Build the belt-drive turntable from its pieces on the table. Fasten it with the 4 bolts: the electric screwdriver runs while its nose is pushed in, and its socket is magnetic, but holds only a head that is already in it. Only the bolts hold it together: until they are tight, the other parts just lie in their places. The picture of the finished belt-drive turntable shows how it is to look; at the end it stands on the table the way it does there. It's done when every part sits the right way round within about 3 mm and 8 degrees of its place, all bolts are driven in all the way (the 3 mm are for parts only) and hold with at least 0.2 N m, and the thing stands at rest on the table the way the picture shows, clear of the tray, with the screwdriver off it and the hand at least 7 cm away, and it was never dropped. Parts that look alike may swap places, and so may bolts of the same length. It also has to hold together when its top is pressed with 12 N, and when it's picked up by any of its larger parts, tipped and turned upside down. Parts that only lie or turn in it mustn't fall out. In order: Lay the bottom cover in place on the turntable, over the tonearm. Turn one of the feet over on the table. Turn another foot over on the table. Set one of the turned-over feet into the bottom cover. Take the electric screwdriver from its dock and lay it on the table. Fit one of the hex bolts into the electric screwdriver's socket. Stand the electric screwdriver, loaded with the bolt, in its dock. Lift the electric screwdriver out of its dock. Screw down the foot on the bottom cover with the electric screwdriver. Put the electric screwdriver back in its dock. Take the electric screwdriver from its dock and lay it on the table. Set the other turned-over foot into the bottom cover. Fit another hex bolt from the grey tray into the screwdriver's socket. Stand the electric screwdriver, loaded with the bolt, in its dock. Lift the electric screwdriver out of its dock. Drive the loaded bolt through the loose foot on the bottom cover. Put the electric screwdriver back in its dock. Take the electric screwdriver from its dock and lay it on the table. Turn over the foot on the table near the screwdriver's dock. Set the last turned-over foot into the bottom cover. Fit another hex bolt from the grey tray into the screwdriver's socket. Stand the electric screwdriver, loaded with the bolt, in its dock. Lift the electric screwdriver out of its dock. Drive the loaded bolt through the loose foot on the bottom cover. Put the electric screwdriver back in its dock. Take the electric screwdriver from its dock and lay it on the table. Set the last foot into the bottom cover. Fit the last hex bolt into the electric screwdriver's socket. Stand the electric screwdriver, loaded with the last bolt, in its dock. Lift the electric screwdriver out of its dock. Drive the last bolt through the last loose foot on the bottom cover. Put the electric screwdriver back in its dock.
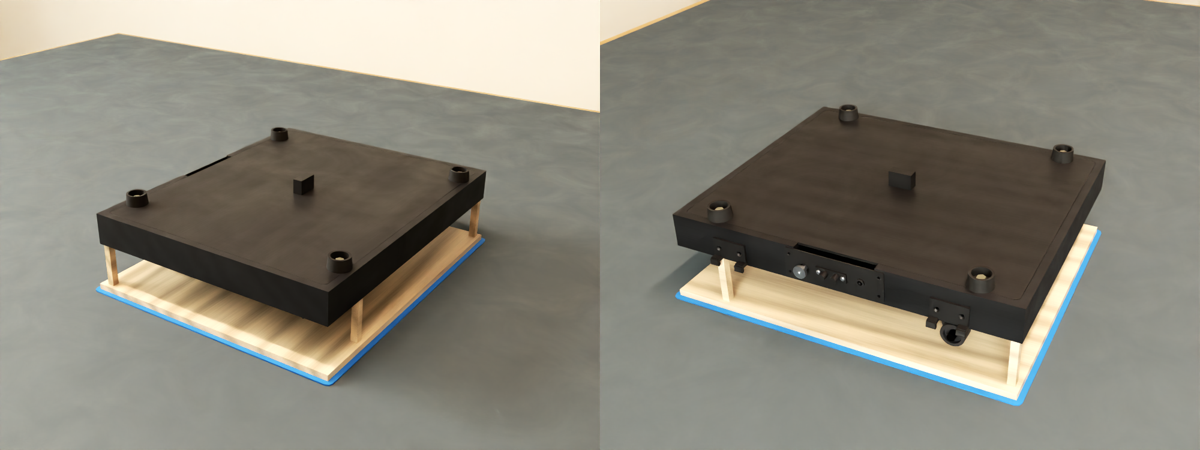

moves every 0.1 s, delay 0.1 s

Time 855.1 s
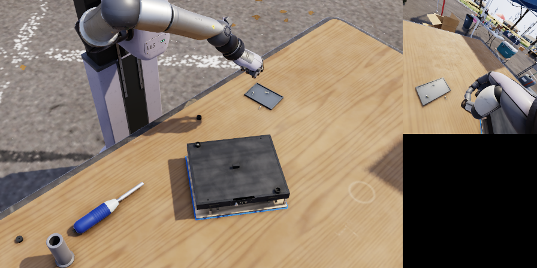C550 R540709487503596528597504476000t515534590i516542591m506537556r492535549e457631449

R472503476491464496500e464532457
R465507469490459495500
R459512463489456495500
R454516457489454495500
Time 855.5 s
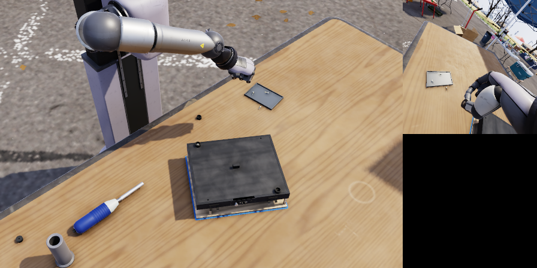C550 R531711479498598519599499514000t515534590i516542591m506537556r492535549e446642436

R450520455489453495500
R448521454489453495500
R447521455490453495500e452551485
R448519455491453497500
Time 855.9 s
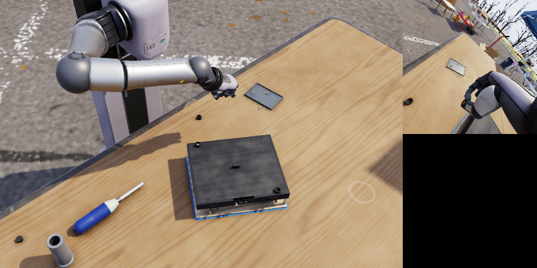C550 R516717464497600507581498558000t515534590i516542591m506537556r492535549e429661426

R450516456492452500500
R452512455494452504500
R453508457497452508500
R454504457498453511500e506507499
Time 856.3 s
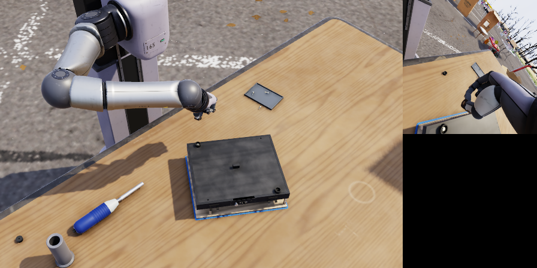C550 R501722450494600498544504590000t515534590i516542591m506537556r492535549e423668425

R455501459499454513500
R456498459499454514500
R457497460499454515500
R457501460498454516500
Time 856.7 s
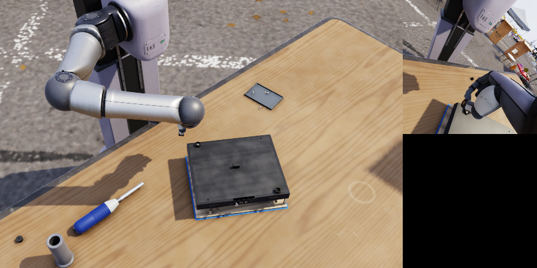C550 R487722437484598492498507600000t515534590i516542591m506537556r492535549e425669425

R458511461498455516500e515493500
R461525464498458515500e516490501
R467540469498464512500e518491501
R473549475498471510500
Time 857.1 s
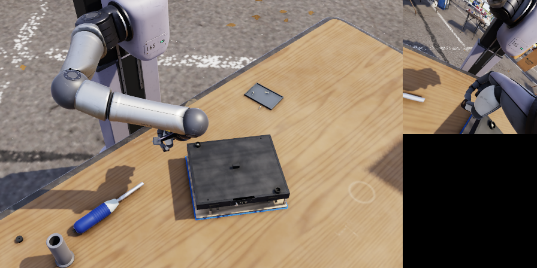C550 R475728426476595483454505589000t515534590i516542591m506537556r492535549e429667425

R479552480498477508500
R483546486499483506500
R488536490499487504500
R493524493
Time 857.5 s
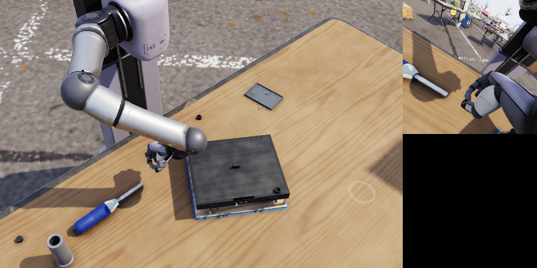C550 R469743420473593477436501577000t515534590i516542591m506537556r492535549e434670425

R497513496499495501500
hold
hold
hold
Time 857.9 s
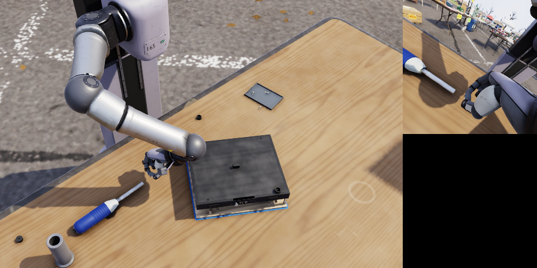C550 R468746419473593475433501574000t515534590i516542591m506537556r492535549e435671425

hold
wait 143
Re497506499
Re492514498
Re488523498
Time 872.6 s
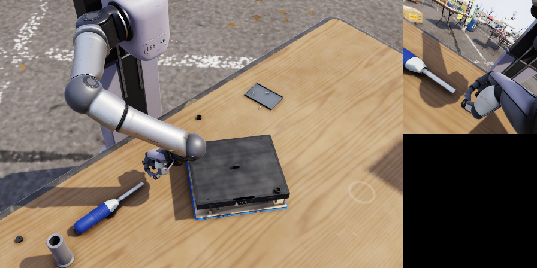C550 R468746419473593475433501574000t515534590i516542591m506537556r492535549e434672425

Re486527499
Re487530500
Re487530501
Re489530502
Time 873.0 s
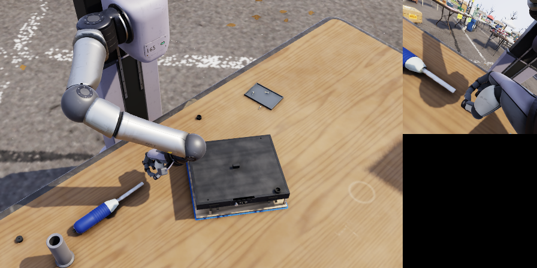C550 R468746419473593475433501574000t515534590i516542591m506537556r492535549e430681424

hold
Re495515502
hold
hold
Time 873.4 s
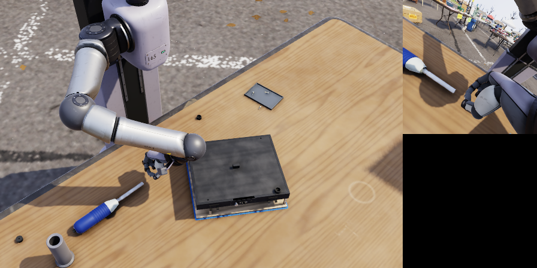C550 R468746419473593475433501574000t515534590i516542591m506537556r492535549e428686424

hold
hold
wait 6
Rt501509495i501492495m500500501e502493500
Rt502516489i503486489e506482501
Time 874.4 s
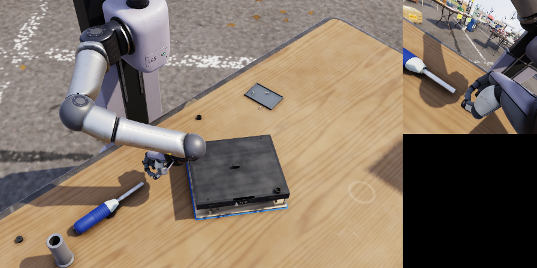C550 R468746419473593475433501574000t515534590i516542591m506537556r492535549e428686424

Rt504521484i504482484m500500499r500500499e511472503
Ri504481484m500500498r500500498e514466505
R500499501m500500498r500501498e517463508
Rt504521484m500500498e520461510
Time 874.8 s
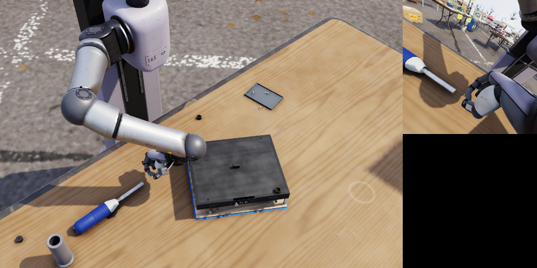C550 R468746419473593475433501574000t514535590i516541591m506537555r492535548e432677426

Rt503517489i503486489e523461512
Rt503515490i503488490m500501500r500500501e526462515
Rt503513492i503489492m500500501r500499501e529463517
Rt503514491i503488491m500500502r500499501e532465520
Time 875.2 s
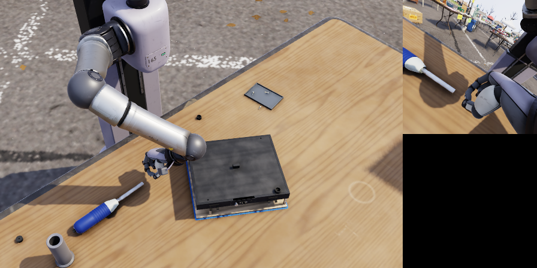C550 R468746419473593475433501574000t514535591i516541592m506538554r492536548e440666430

Rt503516489i503487489e534467522
Rt503515490e536471525
Re537474527
R502494502500503499500t502512492i502490492m500500501r500500501e528479523
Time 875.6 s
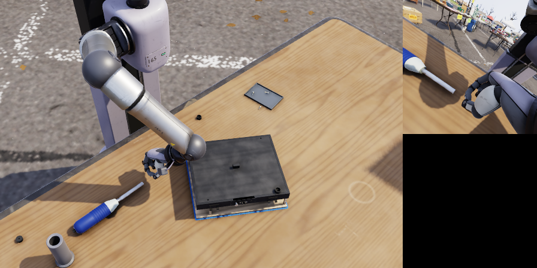C550 R468746419473593475433501574000t514535591i516541592m506537555r492535548e450656437

R504487504500506498500t501504496i500499496m500500502r500499504
R507476507500511497500t501495500i499508500m500499505r500498506
R511466509500517495500t501492501i499509501m500500504r500499506
R517455514500524493500t500493501
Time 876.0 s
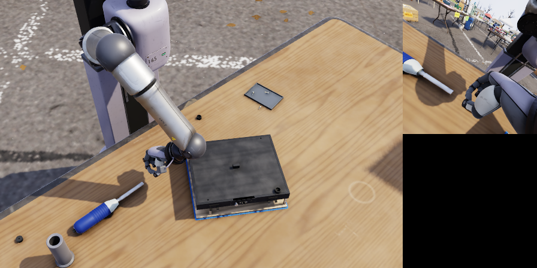C550 R469743420473594477438502579000t515533590i516546591m506537559r492534553e452651441

R523447519500530491500m500500502
R531449526500536489500m500499502
R540457532500540488500t500499500
R546471537501543487500
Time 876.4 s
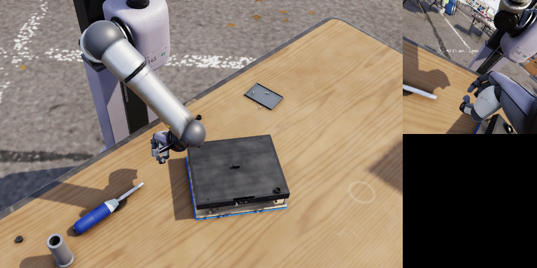C550 R476728426476596484466507594003t514528590i515551592m506536562r492534556e446644445

R551484540501544487500
R552493543501545487500e491488510
R552498545501545487500
R552500546501546487500
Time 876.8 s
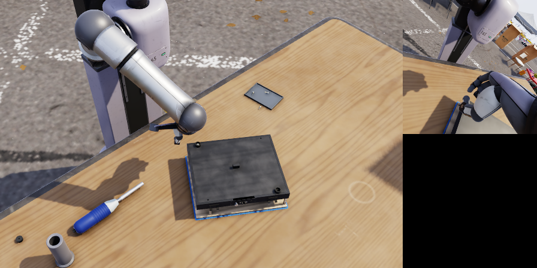C550 R491723438485599493512508599003t514527591i515551592m506536562r492534556e443640448

R553501546501546487500
R553501545502547490500
R552500544504547493500e507488517
R552499542506547497500
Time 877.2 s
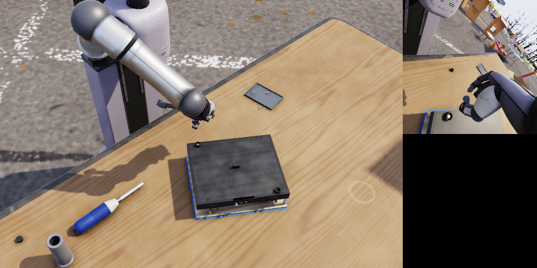C550 R507723452495600499557503582004t514527591i515551592m506536562r492534556e442636452

R551500541508547500500
R550500540509546502500
R549501540510546503500
R549501540511546503500
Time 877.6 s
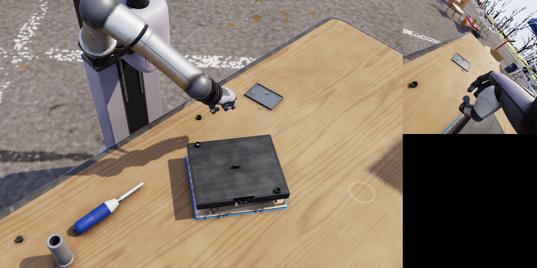C550 R523723464497600509589498546004t514527591i515551592m506536562r492534556e449633459

R549502540511546503500
R548509540511546503500
R547519540510545503500
R541535536509540503500
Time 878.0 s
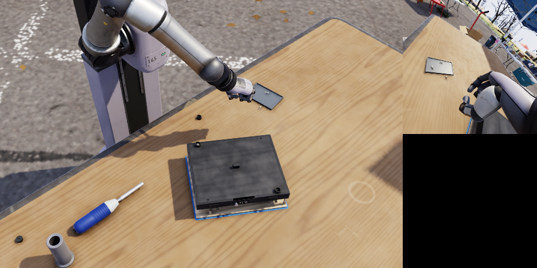C550 R537723476501598521600499500004t514527591i515551592m506536562r492534556e460633469

R534549531508534502500
R526555525506527502500
R520554520505521501500e538550471
R515545515503516501500
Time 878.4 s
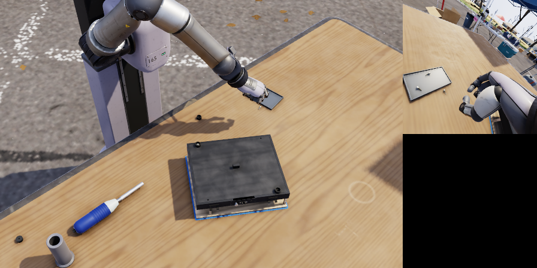C550 R548737486506596528594504465004t514527591i515551592m506536562r492534556e474643467

R511534512502511501500
R507521507501507500500
R504512504
hold
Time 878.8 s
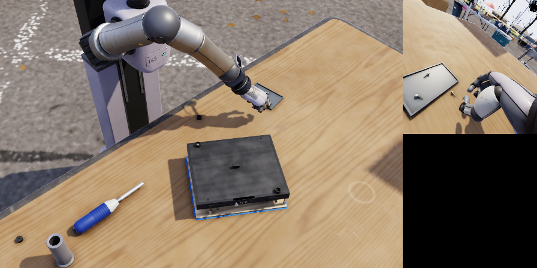C550 R551747489509595529589506454004t514527591i515551592m506536562r492534556e480652464

hold
R500500501
hold
hold
hold
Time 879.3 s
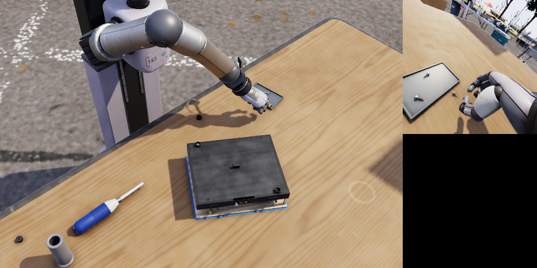C550 R552748489510595529588505453004t514527591i515551592m506536562r492534556e480652464

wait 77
R500496501
R500491501
R500483501
R500475501
R500469501
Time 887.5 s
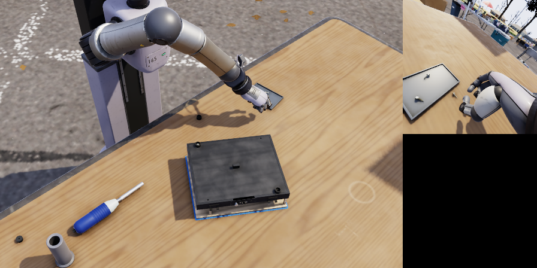C550 R552745489510595529588505453004t514527591i515551592m506536562r492534556e479649466

R500467501e486472523
R500469500
R500474500e488481515
R500482500
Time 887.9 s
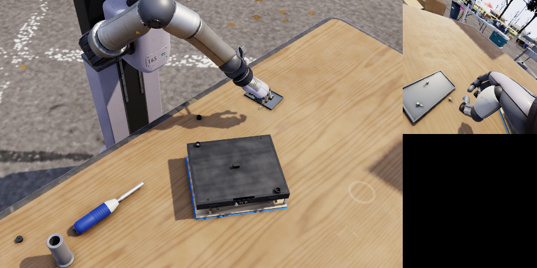C550 R552736489510595529588505453004t514527591i515551592m506536562r492534556e475641473

hold
R500495501
hold
hold
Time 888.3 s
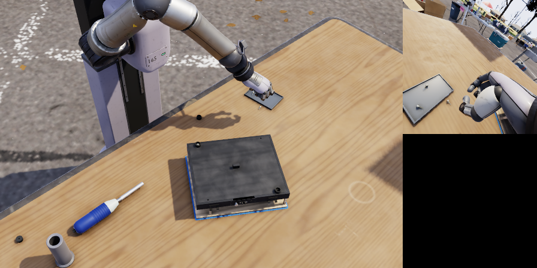C550 R552733489510595529588505453004t514527591i515551592m506536562r492534556e474639474

hold
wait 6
R501499502501499499500
R502498504502498498500
R503497508503497497500e500502496
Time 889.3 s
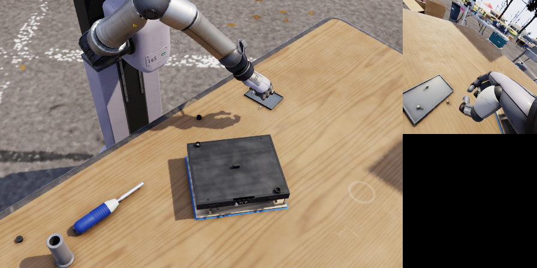C550 R552732490510595530589505454004t514527591i515551592m506536562r492534556e473640473

R504496511504496497500
R505496515506494496500e501503496
R506495519507492496500e501504493
R505494522509491495500e501506490
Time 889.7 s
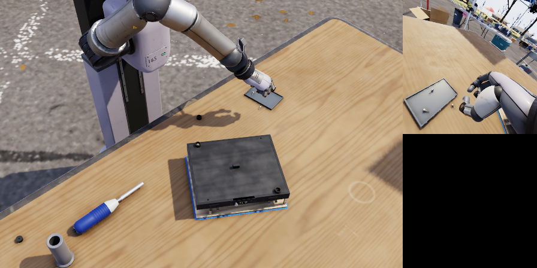C550 R553731494512593535591504459004t514527591i515551592m506536562r492534556e474640472

R504494524510490496500
R502493526510488496500e501507487
R499494528511487497500
R496494529511486498500
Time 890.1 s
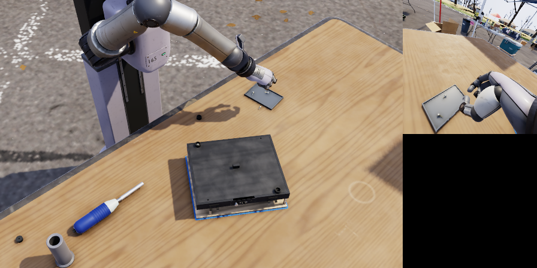C550 R554729502511588546595504470004t514527591i515551592m506536562r492534556e474643468

R493495528511485500500
R490496527510485502500
R487498524509485504500e501509488
R485501521507485506500e501511486
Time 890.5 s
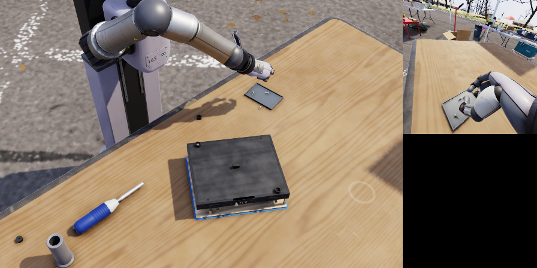C550 R552728510502583556599507486004t514527591i515551592m506536562r492534556e474645464

R484504516504486507500e500514483
R483507510501488508500e500515482
R485508503498490508500e500515483
R487509498495493507500e499514483
